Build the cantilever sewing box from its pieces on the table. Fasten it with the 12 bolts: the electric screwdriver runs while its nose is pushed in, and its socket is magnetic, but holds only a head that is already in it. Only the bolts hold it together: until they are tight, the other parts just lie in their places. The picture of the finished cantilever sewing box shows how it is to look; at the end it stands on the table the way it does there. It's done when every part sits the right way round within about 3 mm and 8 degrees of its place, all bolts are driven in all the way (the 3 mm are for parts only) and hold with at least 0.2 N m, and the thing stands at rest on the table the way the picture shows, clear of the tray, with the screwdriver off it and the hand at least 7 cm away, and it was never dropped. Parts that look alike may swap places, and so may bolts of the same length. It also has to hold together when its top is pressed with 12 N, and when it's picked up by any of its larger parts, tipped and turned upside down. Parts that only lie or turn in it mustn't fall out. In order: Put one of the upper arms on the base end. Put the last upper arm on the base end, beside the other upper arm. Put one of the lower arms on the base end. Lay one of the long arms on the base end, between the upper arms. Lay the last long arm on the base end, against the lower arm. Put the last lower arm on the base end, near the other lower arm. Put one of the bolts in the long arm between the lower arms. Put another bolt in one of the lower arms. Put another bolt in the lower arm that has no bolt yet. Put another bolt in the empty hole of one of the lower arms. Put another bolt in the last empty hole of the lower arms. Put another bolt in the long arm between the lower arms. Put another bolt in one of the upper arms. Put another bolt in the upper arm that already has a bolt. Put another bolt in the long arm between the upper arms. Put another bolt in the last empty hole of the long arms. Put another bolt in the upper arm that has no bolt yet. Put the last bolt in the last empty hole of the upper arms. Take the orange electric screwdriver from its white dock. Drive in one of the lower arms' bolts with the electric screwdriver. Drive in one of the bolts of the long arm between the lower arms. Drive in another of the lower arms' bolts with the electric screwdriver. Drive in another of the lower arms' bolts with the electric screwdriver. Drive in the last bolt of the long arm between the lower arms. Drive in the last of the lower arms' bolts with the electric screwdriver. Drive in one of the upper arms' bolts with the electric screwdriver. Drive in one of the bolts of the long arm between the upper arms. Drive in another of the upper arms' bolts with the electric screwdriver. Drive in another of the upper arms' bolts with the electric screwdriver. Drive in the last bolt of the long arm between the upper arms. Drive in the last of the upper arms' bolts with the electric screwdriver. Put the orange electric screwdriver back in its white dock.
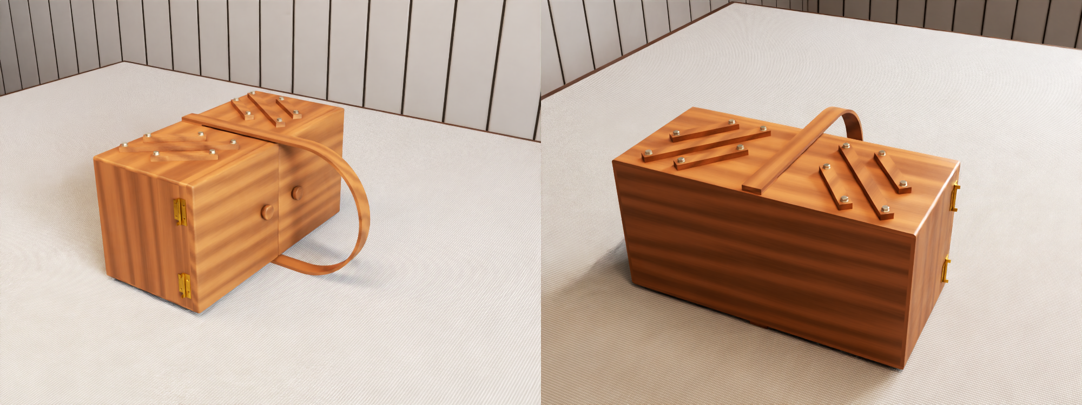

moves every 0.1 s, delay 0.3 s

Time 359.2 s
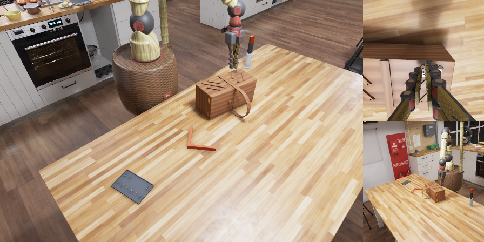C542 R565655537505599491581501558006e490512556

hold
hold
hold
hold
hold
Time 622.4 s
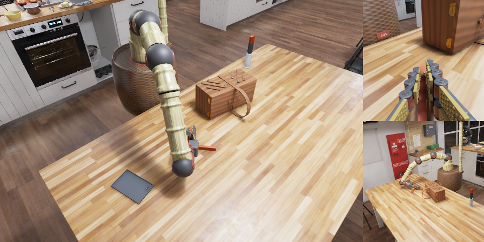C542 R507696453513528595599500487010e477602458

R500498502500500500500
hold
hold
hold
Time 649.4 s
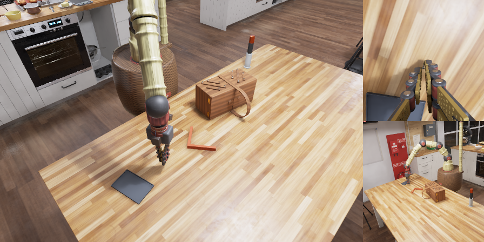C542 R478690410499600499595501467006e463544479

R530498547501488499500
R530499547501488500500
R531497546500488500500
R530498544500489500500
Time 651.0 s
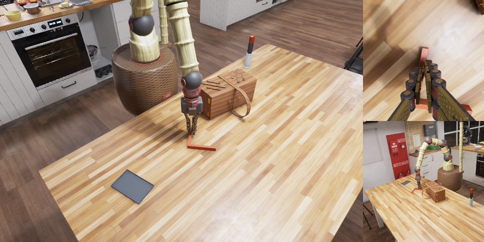C542 R508694455500600499600500506006e482534500

hold
hold
R499500501500500500514
R499500501500500500504
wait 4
R499498501500502500500
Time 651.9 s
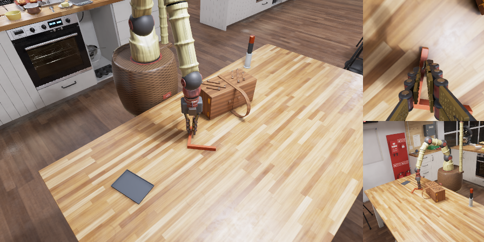C542 R508695455500600500600500506014e482535500

R499498501502505500500
R499498501505509499500
R499498500508513499500
R498498501512513499500
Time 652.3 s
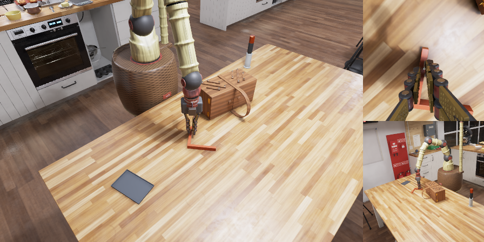C542 R508695455500600500600500504010e482535500

R499497502516508499500
R499498503519504498500
R500498502520502497500
R500498502521500497500
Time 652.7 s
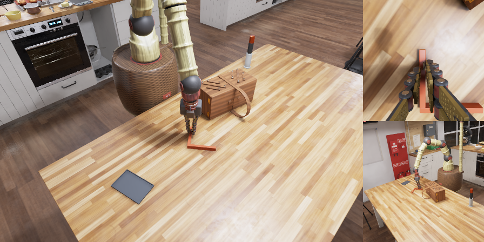C542 R507694456502599516599500487010e481538494

R499498501521500496500
R499499501520500496500
R499500499520500497500
R499499498520500497500
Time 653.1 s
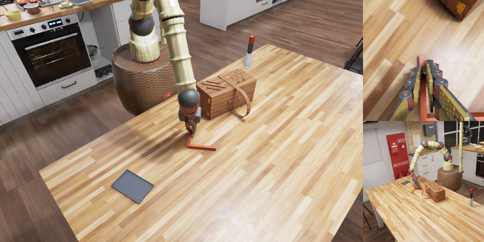C542 R508694456505592540599501486010e480544486

R499500499521500497500
R499500499521500497500
R500500499521500497500
R500501499520500497500
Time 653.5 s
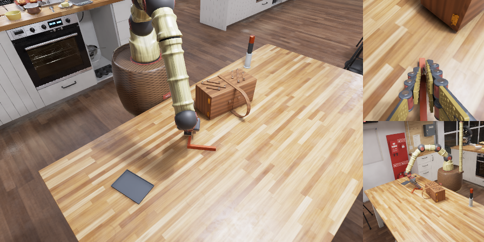C542 R507694455509577564599500486010e479558474

R499502499520500497500
R499502500520500497500
R499502500520500497500
R499502501517500497500
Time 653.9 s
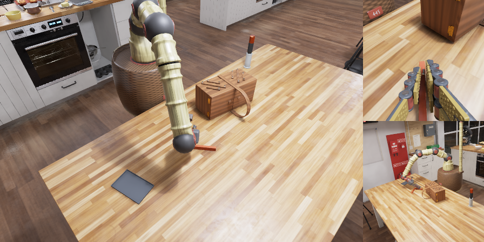C542 R507695453512552585599501486010e478581463

R499501501512500498500
R499500502507500499500
R500499502
R500499502
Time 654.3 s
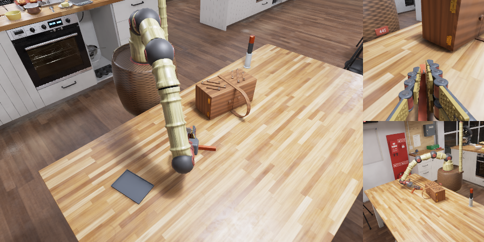C542 R507696452513531594599500486010e477600458

hold
hold
hold
hold
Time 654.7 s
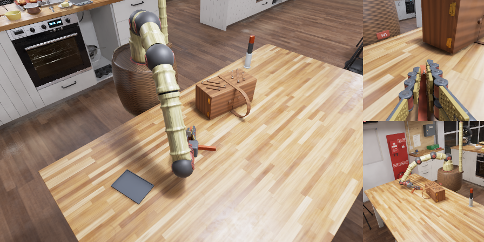C542 R507696453513528595599500486010e477602458

hold
R500498503
hold
R501499504
R501500504
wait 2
R500499501500500500490
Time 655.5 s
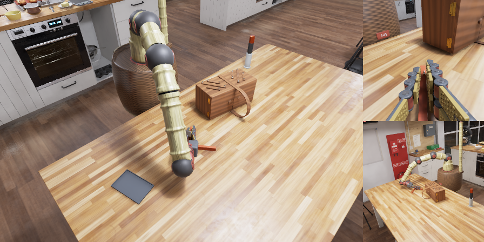C542 R507696453513528595599500486010e477602458

hold
R500498501
hold
hold
hold
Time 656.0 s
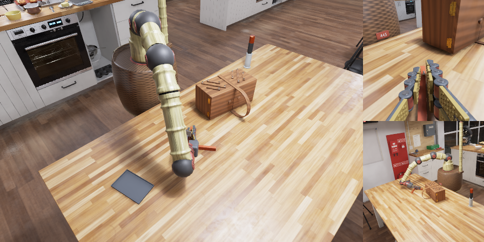C542 R507697453513528595599500486010e477602458

hold
hold
hold
hold
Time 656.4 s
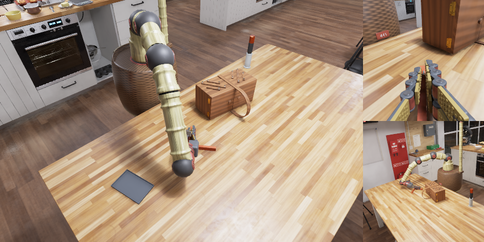C542 R507697453513528595599500486007e477602458

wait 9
R499495502
R500491502
R500485502499500500500
R501481503498500500500
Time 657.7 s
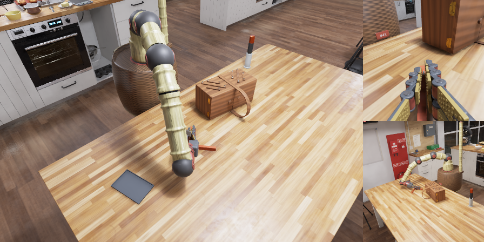C542 R507697453513528595599500486006e477602458

R502478505494500501500
R504477509491500502500
R507478513486500502500
R508480516483499502500
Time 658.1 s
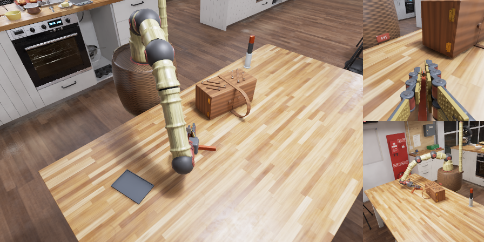C542 R507692454513529595599500486006e477596459

R509480518480499503500
R508480518479499503500
R509478518478500503500
R510477519478500503500
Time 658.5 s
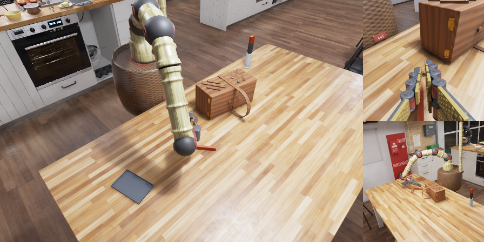C542 R510683459512548587599500486006e479569468

R510475521478500503500
R510474523477499504500
R512472525476500504500
R515470528475500504500
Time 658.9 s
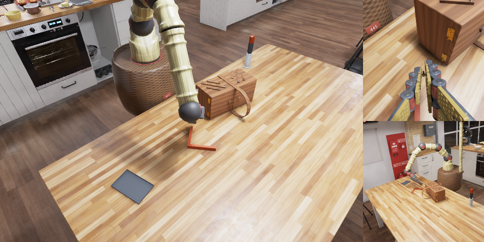C542 R513676466510570571599500486006e480549480

R516467531474499504500
R517466535473499504500
R517467540473499504500
R517472542475500503500
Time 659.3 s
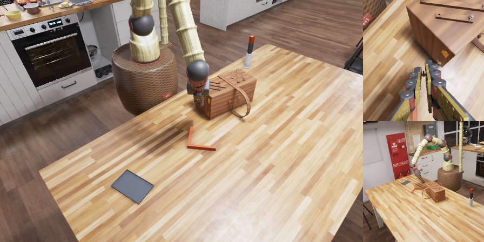C542 R518666476506590544599500486006e479525505

R517481539479500503500
R514491532485500502500
R510502522492500501500
R505508512496500500500
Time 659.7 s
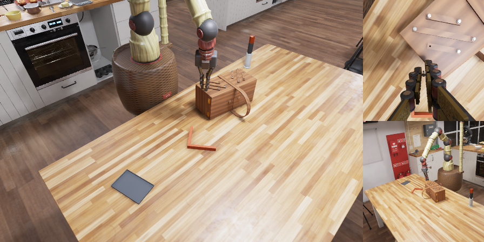C542 R525654491500600507599501487006e473509536

R501509506
R498506503
hold
hold
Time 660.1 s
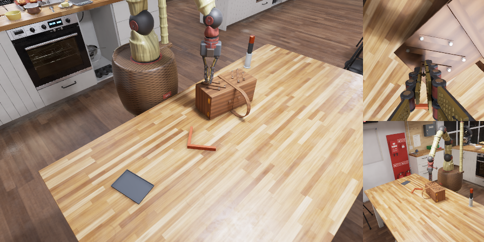C542 R530653501498600491599501487006e473507545

hold
hold
hold
hold
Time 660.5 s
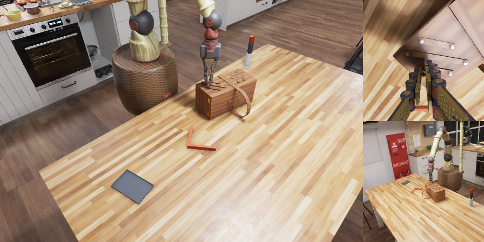C542 R530655502498600490599501487006e474507545

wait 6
R499499500
R499500501499500500500
R498501501
R498501501
R497501500
hold
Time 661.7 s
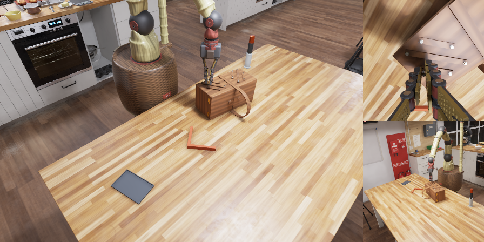C542 R530656502498599490599501487006e474507545

R498500500
R499500500
R499501500
R499501500
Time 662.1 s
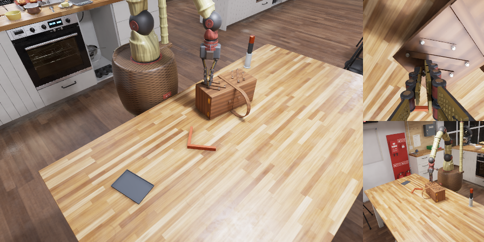C542 R529657502498599490599501487006e474508545

R498501500
R498501500
R498501500
R498502500
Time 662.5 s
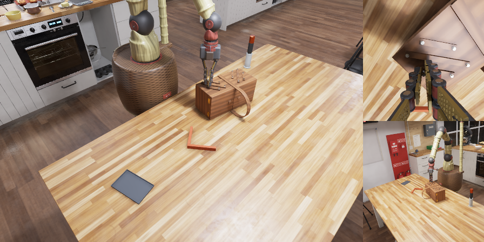C542 R530658502498599490599501487006e475508545

R498503500
R498499500
hold
hold
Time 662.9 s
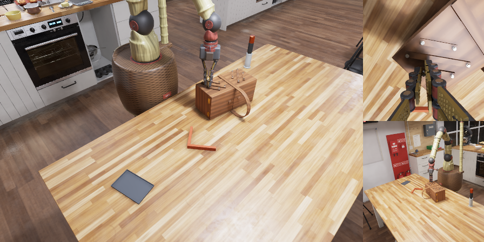C542 R529658502498599489599501487006e475508544

hold
hold
hold
R499498501
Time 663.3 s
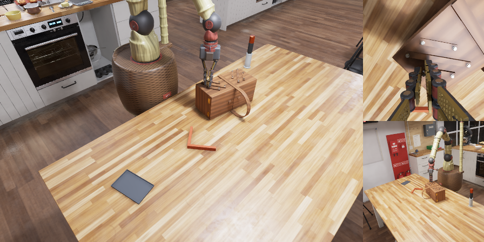C542 R529658502498599490599501487006e475508544

R498497501
R499496501
R499496500
hold
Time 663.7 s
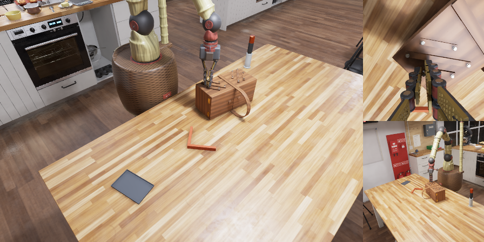C542 R529658502498599489599501487006e475508545

hold
R498499500
hold
hold
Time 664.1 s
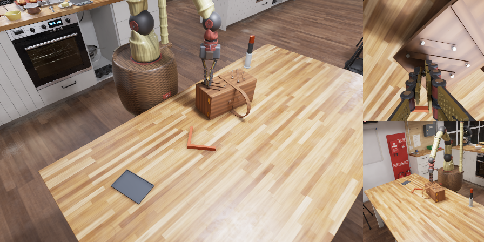C542 R529657502498599490599501487006e474508545

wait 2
R499499501
hold
R499500500
hold
R499500499
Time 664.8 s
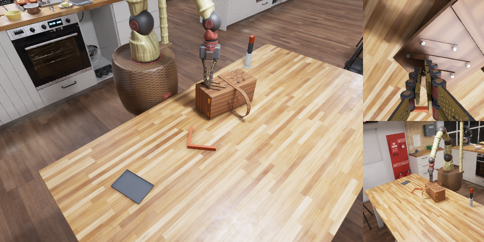C542 R529657503498599490599501487006e474508545

R499500500
R499500501
R499501501
R499502501
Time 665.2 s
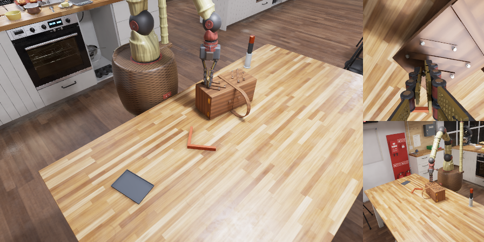C542 R529658502498599490599501487006e475508545

R498502500
R498501500
R498501500
R498501500
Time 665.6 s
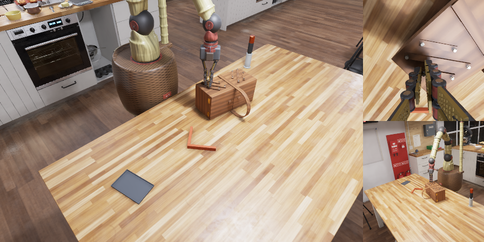C542 R530659503498599489599501487006e476509544

R498501500
R498501499
hold
R499498500
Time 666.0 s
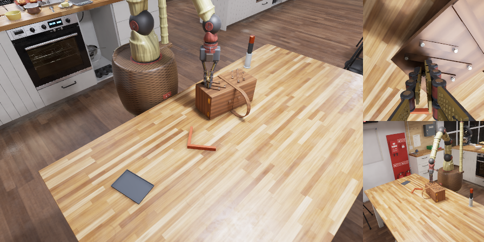C542 R530660503498599489599501487006e476509544

R498498500
hold
hold
hold
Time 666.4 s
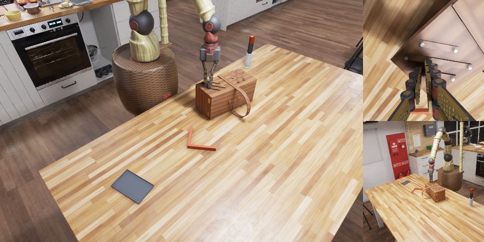C542 R530660502498599490599501487006e476509544

hold
hold
R498499500500500500514
R498499500500500500506
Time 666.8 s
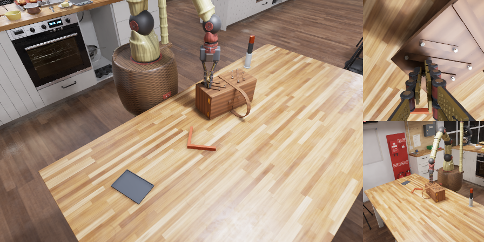C542 R530660502498599489599501487006e476509544

hold
hold
hold
hold
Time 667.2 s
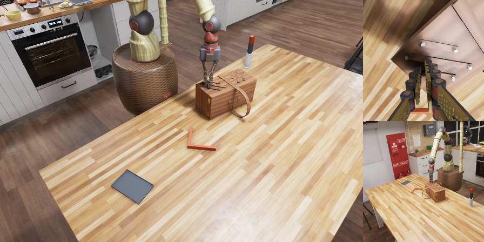C542 R530660502498599489599501487006e476509544

hold
hold
hold
hold
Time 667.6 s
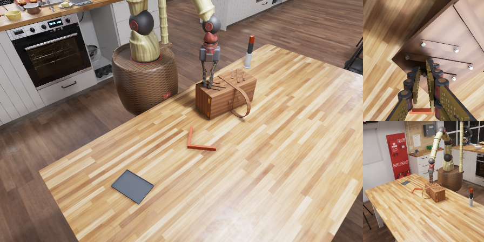C542 R529660502498599490599501487012e476509544

hold
hold
hold
hold
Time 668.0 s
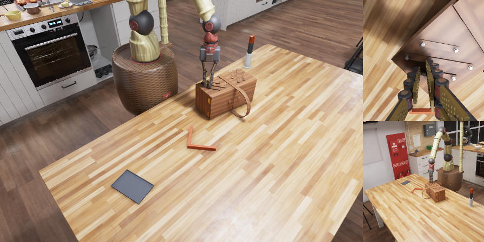C542 R529660502498599490599501487012e476509544

hold
hold
hold
hold
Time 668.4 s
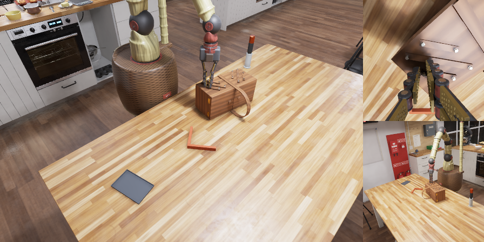C542 R529660502498599490599501487012e476509544

hold
hold
hold
hold
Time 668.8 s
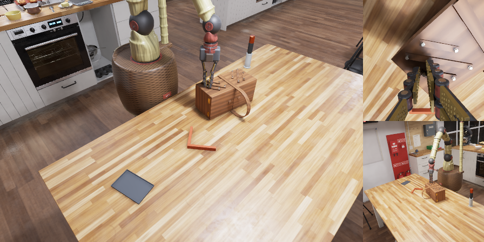C542 R529660502498599490599501487012e476509544

hold
hold
hold
hold
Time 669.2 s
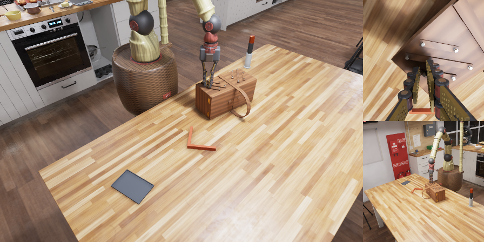C542 R529660502498599490599501487012e476509544

hold
hold
hold
hold
